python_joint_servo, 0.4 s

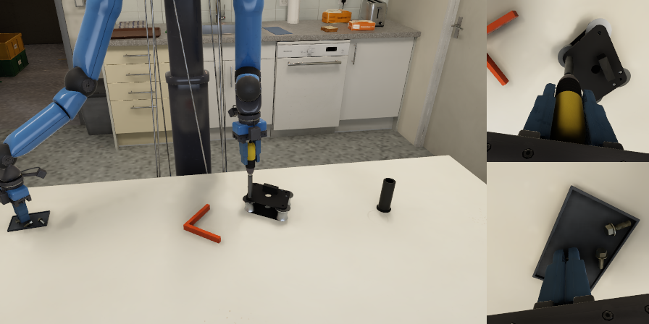R joints 51 21 46 0 -67 -3, 356 -560 16, 0 0 -100, 74 67 0, 5. L joints -9 -6 114 -2 -103 24, 405 171 199, 9 3 -100, -26 97 0, 31. Torso joints 819. Base. Camera 1479 -25 802, -86 14 -49, 16 99 1
right.servo_j([0.894, 0.364, 0.806, -0.004, -1.173, -0.056])
right.gripper.move(0.005)
left.servo_j([-0.164, -0.111, 1.995, -0.042, -1.802, 0.416])
left.gripper.move(0.031)
torso.move(0.819)
base.move(0.000, 0.000, 0.000)

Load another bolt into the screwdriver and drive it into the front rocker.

right.servo_j([0.893, 0.365, 0.806, -0.005, -1.174, -0.054])
right.gripper.move(0.000)
left.servo_j([-0.161, -0.113, 1.982, -0.036, -1.790, 0.413])
left.gripper.move(0.000)
